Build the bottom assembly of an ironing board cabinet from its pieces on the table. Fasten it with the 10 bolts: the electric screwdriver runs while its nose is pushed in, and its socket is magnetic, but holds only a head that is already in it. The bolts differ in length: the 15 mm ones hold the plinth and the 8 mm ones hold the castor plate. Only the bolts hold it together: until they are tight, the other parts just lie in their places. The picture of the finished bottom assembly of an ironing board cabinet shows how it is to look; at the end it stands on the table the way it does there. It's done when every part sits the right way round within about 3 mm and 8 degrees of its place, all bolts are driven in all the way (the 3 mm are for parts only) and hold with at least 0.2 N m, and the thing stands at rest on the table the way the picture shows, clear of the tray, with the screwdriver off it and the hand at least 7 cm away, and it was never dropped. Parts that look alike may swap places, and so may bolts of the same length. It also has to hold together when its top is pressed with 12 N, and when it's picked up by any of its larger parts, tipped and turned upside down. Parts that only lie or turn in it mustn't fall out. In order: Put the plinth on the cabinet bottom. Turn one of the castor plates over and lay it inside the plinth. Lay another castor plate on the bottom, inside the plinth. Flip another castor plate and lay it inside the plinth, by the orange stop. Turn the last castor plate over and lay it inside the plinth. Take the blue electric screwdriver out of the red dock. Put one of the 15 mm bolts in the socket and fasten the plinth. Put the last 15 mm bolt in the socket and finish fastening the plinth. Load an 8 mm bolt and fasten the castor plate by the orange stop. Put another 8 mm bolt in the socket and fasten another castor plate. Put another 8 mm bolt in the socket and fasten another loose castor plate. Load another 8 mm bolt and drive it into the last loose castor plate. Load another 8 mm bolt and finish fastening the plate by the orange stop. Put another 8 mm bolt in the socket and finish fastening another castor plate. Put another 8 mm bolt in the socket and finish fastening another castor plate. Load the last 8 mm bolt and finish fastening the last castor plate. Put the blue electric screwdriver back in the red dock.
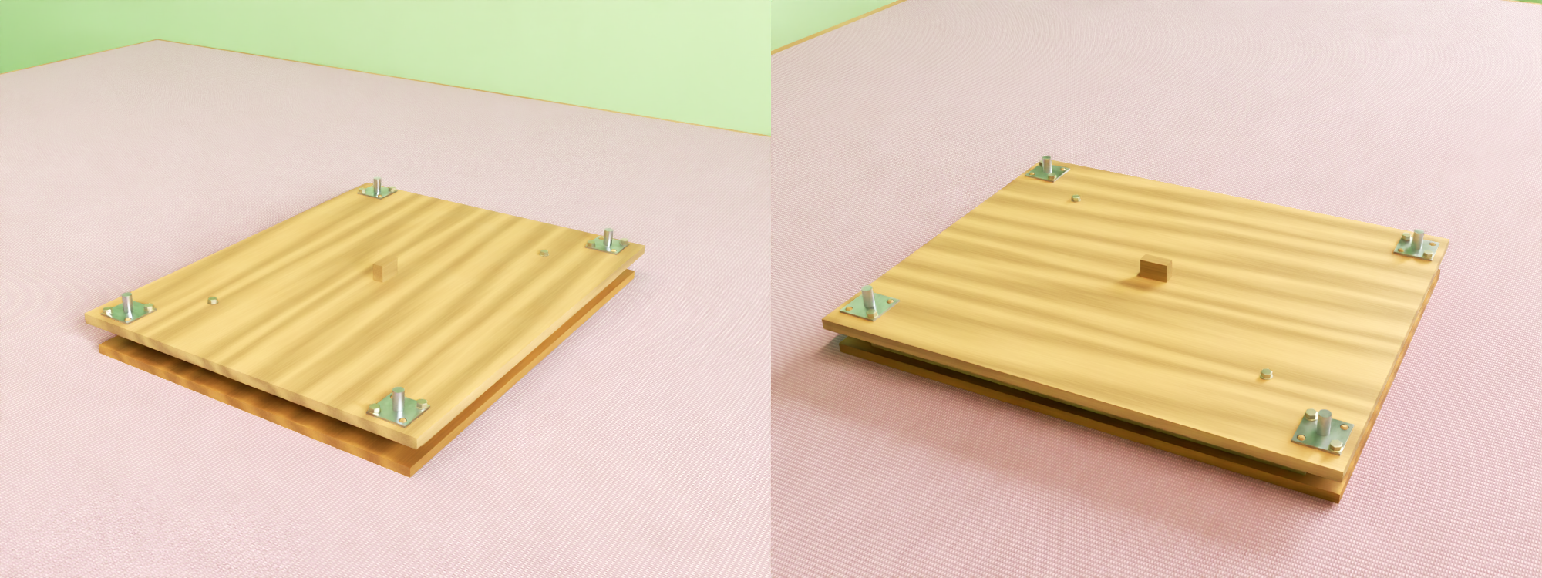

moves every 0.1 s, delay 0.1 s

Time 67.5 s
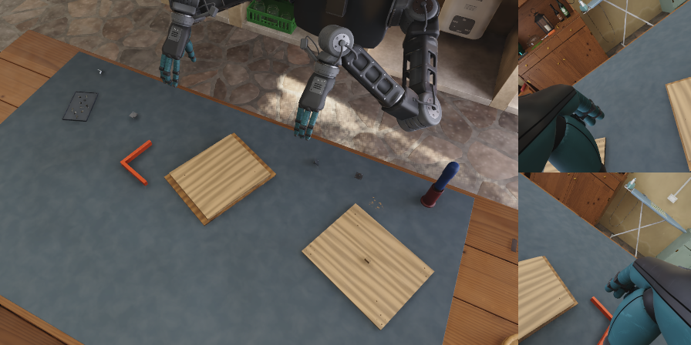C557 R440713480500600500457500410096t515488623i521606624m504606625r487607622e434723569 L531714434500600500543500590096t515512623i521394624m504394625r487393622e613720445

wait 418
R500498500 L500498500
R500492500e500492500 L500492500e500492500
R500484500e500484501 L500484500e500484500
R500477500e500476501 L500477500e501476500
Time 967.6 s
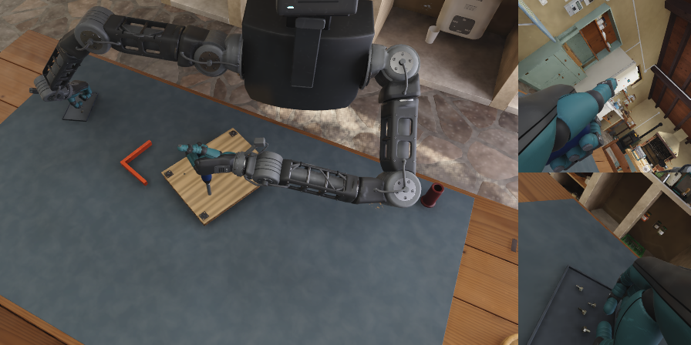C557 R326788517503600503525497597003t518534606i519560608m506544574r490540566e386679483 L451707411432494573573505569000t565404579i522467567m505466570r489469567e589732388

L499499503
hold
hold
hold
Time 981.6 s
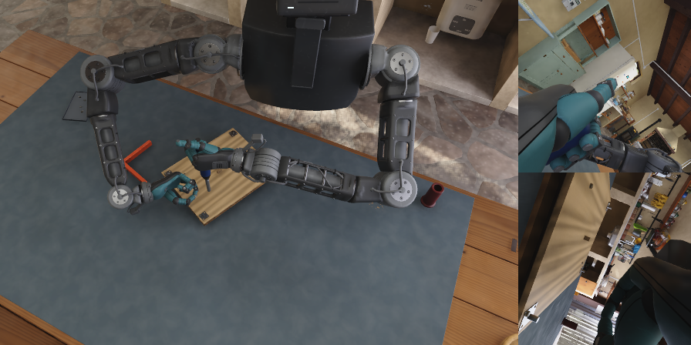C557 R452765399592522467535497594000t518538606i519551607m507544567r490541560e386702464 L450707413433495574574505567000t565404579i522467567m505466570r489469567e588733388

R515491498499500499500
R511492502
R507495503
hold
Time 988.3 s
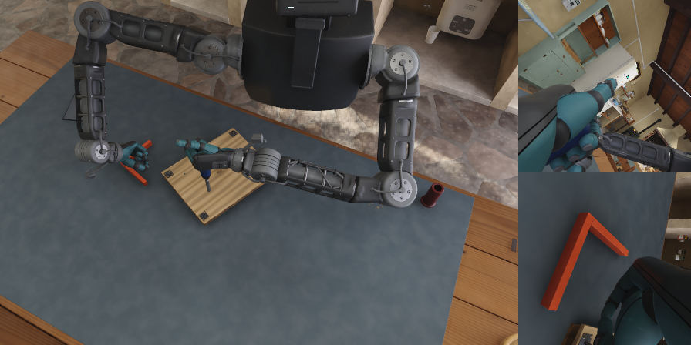C557 R404777437571570490478536591000t518539606i519551607m507544567r490541560e387673485 L450707413433495574574505567000t565404579i522467567m505466570r489469567e588733388

R459508531494488514500
R458508531495488514500
R458507531495488513500
R458506533495488513500
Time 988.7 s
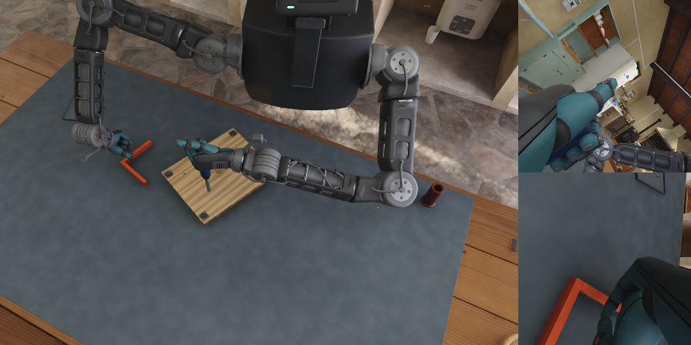C557 R386781450558581494456537582000t518538606i519551607m507544567r490541560e391665491 L450707413433495574574505567000t565404579i522467567m505466570r489469567e588732388

R459506534495488514500
R459506533496489514500e507489509
R460506532496489514500
R460505532496489514500
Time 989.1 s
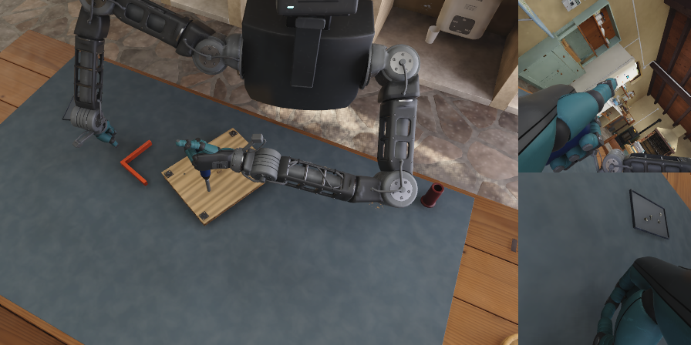C557 R368784464542591497437532570000t518539606i519551607m507544567r490541560e394659494 L450707413433495574574505567000t565404579i522467567m505466570r489469567e588732388

R459504533497490513500
R459504533497490513500
R460504533497490513500
R461503534497491512500e501504505
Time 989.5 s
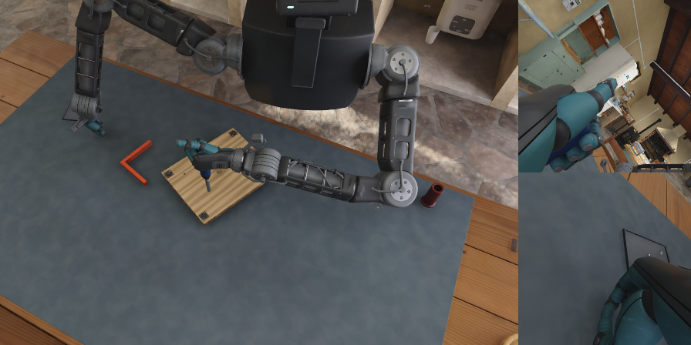C557 R351786478525597498422522558000t518539606i519551607m507544567r490541560e395656496 L450707413433495574574505567000t565404579i522467567m505466570r489469567e588732388

R460503535498491511500
R459501536499490511500
R459499535500489511500
R461499533501488510500
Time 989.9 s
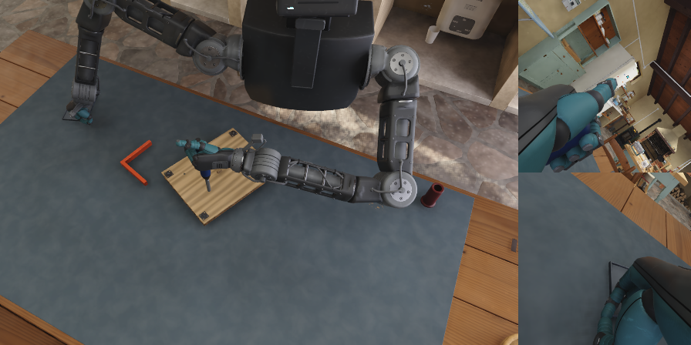C557 R334787493510599497412510546000t518539606i519551607m507544567r490541560e395659497 L450707413433495574574505567000t565404579i522467567m505466570r489469567e588733388

R467501528502489508500
R475503522502491506500
R484507513501495504500
R492509507501497502500
